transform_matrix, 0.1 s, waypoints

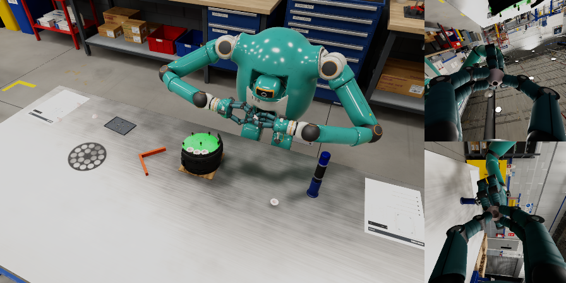R 331 -14 243, 3 100 -8, -7 8 99, 11, tips 0 -14 145, 12 14 146, -12 14 146. L 332 0 240, 0 -100 0, 94 0 34, 19, tips 0 20 130, 12 -16 130, -12 -17 131. Base. Camera 1306 250 1007, -68 -31 -67, -41 91 -1
right matrix: -0.997 -0.066 0.026 0.331 0.021 0.084 0.996 -0.014 -0.068 0.994 -0.083 0.243; gripper: 0.011; thumb: 0.000 -0.014 0.145; index: 0.012 0.014 0.146; middle: -0.012 0.014 0.146
left matrix: 0.344 0.939 0.002 0.332 0.004 0.001 -1.000 0.000 -0.939 0.344 -0.004 0.240; gripper: 0.019; thumb: 0.000 0.020 0.130; index: 0.012 -0.016 0.130; middle: -0.012 -0.017 0.131
base: 0.000 0.000 0.000

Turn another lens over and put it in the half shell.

right matrix: -0.997 -0.066 0.026 0.330 0.020 0.083 0.996 -0.013 -0.068 0.994 -0.082 0.243; gripper: 0.000; thumb: 0.000 -0.010 0.144; index: 0.012 0.009 0.145; middle: -0.012 0.010 0.146
left matrix: 0.344 0.939 0.001 0.332 0.007 -0.002 -1.000 -0.001 -0.939 0.344 -0.007 0.239; gripper: 0.005; thumb: 0.000 0.016 0.128; index: 0.012 -0.013 0.129; middle: -0.012 -0.013 0.129
